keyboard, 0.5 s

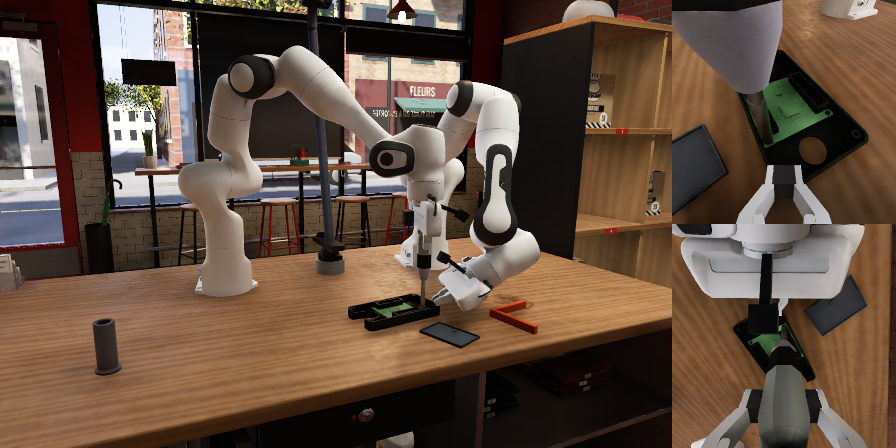R 219 253 1098, 1 100 0, 4 0 -100, 33. L 264 410 1118, -86 51 -2, -3 0 100, 0. Camera 451, 0 18 98, 100 0 0

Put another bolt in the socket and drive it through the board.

R> f6 x33
